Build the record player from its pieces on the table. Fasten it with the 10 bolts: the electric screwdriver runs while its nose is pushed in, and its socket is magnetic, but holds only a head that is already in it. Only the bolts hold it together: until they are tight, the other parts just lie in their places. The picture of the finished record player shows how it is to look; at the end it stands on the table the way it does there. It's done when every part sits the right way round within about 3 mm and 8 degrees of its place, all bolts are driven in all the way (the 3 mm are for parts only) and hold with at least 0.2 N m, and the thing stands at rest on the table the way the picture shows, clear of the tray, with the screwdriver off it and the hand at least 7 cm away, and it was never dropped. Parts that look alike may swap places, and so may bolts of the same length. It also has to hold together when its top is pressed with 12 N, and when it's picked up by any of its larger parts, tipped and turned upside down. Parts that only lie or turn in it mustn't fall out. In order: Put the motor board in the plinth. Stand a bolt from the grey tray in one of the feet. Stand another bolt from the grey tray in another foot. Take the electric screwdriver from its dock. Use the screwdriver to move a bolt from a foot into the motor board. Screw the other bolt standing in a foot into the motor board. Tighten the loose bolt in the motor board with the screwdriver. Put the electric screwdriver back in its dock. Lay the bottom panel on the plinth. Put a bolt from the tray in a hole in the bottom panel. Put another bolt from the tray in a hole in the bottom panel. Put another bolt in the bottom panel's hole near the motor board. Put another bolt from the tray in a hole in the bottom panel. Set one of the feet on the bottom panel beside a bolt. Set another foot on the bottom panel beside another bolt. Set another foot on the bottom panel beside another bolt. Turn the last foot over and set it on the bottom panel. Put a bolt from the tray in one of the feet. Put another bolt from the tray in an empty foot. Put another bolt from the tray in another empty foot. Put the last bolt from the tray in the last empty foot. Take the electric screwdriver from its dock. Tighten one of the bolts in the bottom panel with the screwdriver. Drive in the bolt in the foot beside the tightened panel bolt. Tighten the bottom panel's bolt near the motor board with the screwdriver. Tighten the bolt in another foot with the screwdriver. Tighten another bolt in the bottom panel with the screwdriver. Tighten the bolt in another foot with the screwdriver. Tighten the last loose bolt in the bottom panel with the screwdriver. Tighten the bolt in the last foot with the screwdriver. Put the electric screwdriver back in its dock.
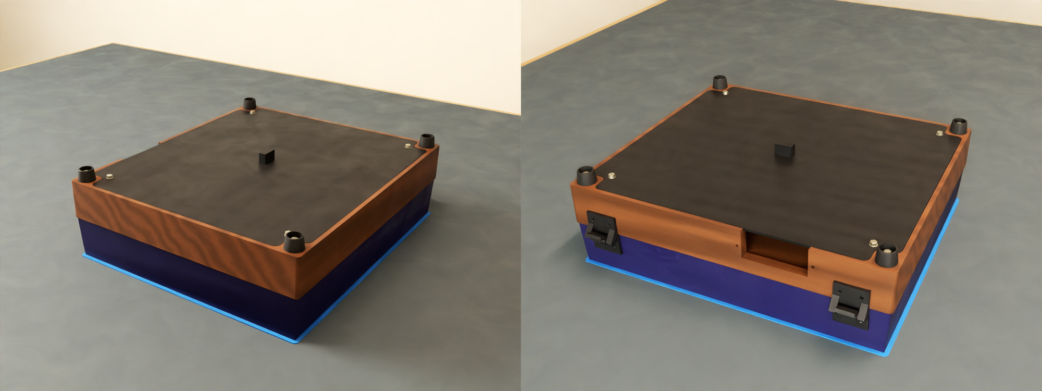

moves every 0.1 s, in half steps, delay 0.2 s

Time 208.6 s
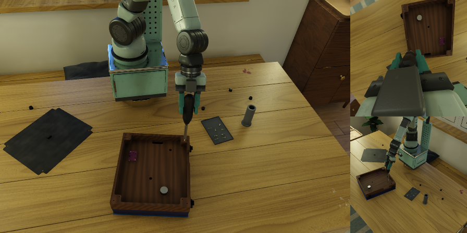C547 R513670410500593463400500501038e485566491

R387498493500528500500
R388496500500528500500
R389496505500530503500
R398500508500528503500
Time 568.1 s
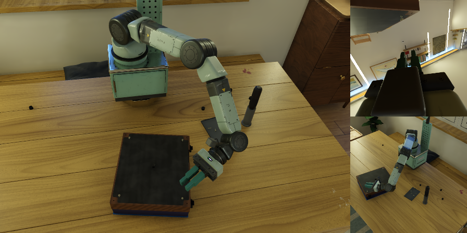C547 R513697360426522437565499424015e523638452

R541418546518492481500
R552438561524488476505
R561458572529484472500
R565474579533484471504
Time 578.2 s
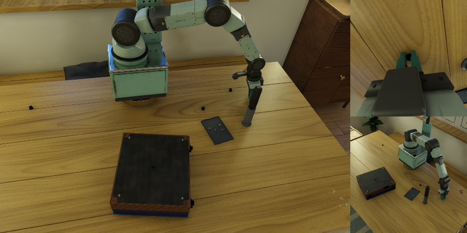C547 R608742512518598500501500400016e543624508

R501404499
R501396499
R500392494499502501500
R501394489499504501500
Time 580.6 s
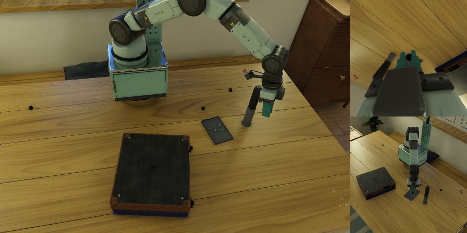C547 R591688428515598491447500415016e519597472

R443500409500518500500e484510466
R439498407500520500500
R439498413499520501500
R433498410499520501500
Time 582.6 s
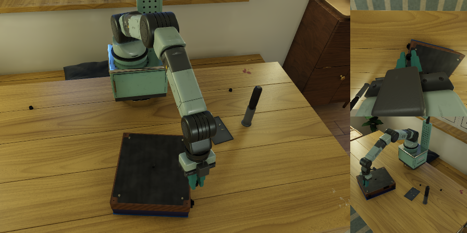C547 R521694356506599484407500462016e490609438

R490538495500502500500
R495540497
R497542500
R499542501
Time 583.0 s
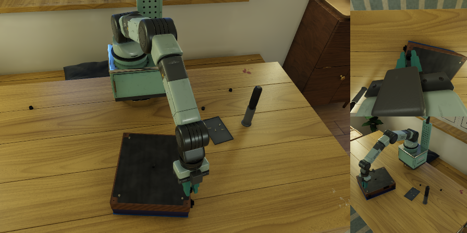C547 R518701355506599484407500464016e489612436

R500542503
R500544503
R499540501
R499534501
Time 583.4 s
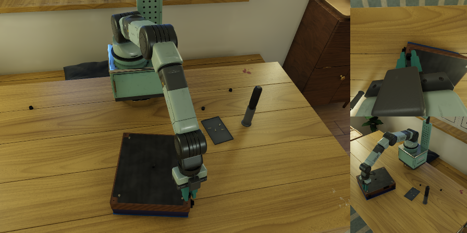C547 R517710355506599484407500464016e489617434

R500520500
R500508500
hold
hold
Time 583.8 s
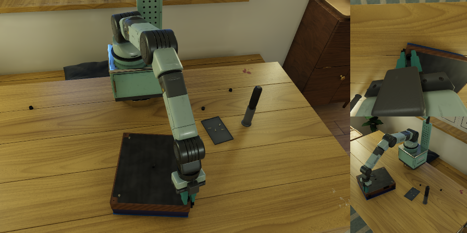C547 R517716355506599484407500464016e489620433

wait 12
R501502499
R502506496
R502510493
R499512496
R499512499
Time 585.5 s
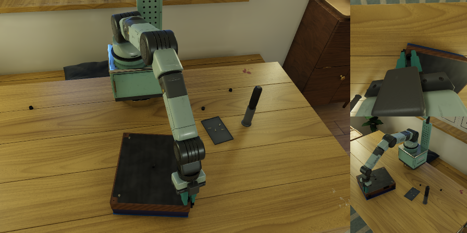C547 R517716355506599484407500464016e490621432

R500510500
R501508499
R501510499
R500510500
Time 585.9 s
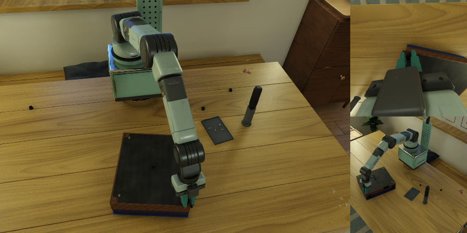C547 R517719354506599484407500464016e490623432

R500510500
R500508500
R500506500
R500504500
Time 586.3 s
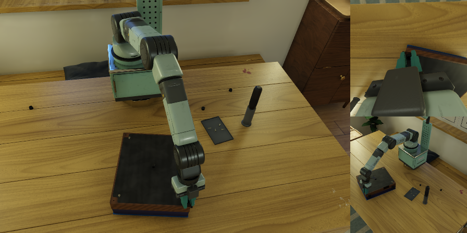C547 R517721354506599484407500464016e490624431

hold
R500502500
R500502500
R500504500
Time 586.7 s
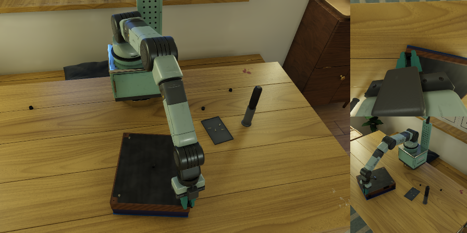C547 R517722354506599484407500464016e490625431

R501504499
R500500500
hold
R500500500
hold
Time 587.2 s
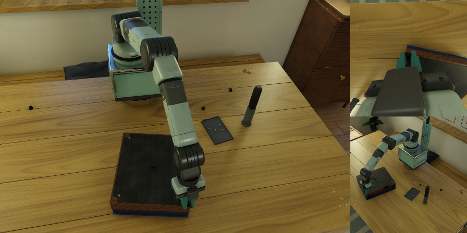C547 R517722354506599484407500464016e490625431

hold
hold
hold
hold
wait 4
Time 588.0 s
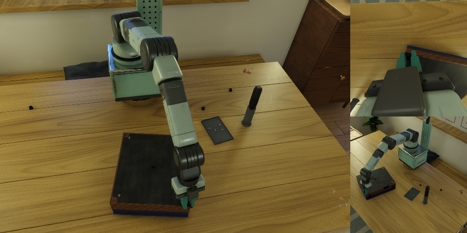C547 R517722354506599484407500464016e490625431

hold
hold
hold
hold
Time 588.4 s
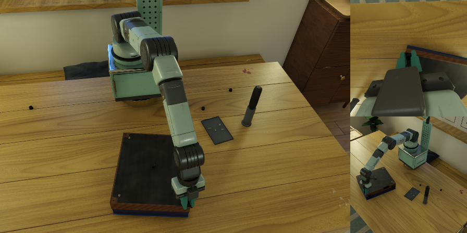C547 R517722354506599484407500464016e490625431

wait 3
R501500499500500500515
R501500499500500500508
R500500500
hold
hold
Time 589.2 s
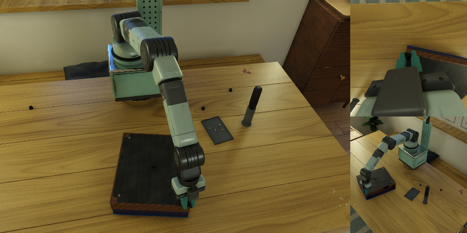C547 R518722354506599484407500464024e490626431

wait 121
R500498500
R500482497
R500462497
R500434497
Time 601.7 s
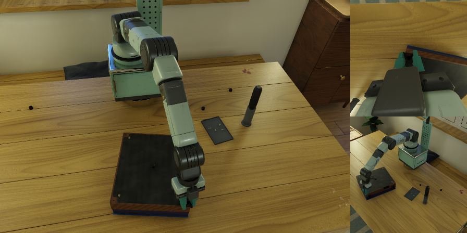C547 R517722354506599484407500464024e490625431

R500416500
R504400502
R508398506500498500500
R525400516500496500500
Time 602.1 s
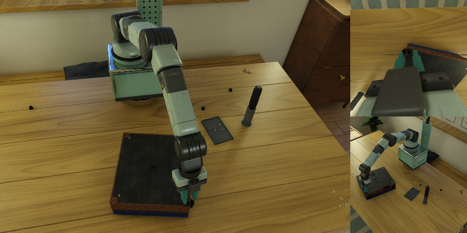C547 R517707353506598484407500464024e489619433

R542410527501492501500
R561422542501488501500
R568444552503484500504
R578464561503482500500
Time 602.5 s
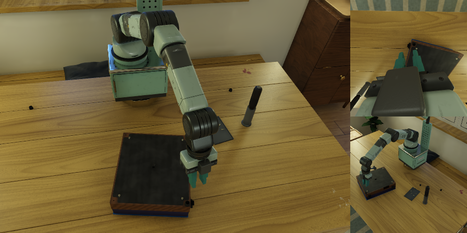C547 R524688357507599484408500460024e490608438

R580480566504482502500
R581492573503482503500
R578498576501482501500
R573500577501482501500
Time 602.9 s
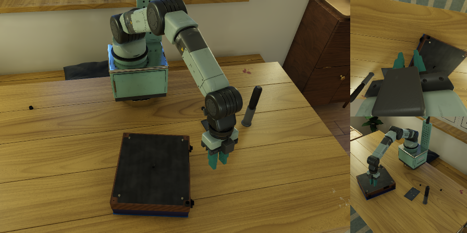C547 R540681370508599487414500449028e495602445

R572500581503480500500
R569500583503480500500
R568500586501480501500
R563500589503480503500
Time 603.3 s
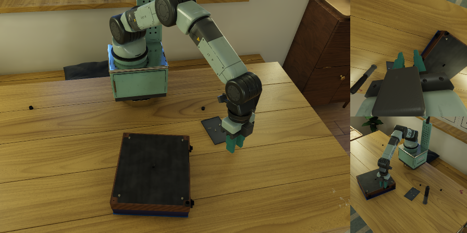C547 R555681386509599489422500438028e502598453

R561498590503480503500
R557500591503482503500
R555500593501482501504
R554498597501480501500
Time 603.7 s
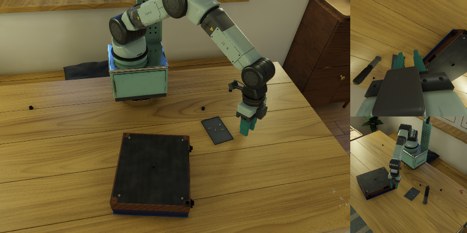C547 R568681404508599492431500427028e507594461

R551498599501478501500
R544500600503480503500
R541500600503480503500
R536502601503478503500
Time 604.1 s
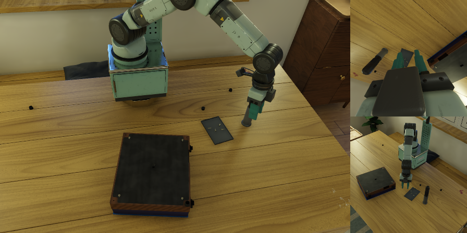C547 R579681424508599494442499418032e511592469

R531502601501478501500
R526500602501480501500
R525500609503480503500
R519500609503480503500
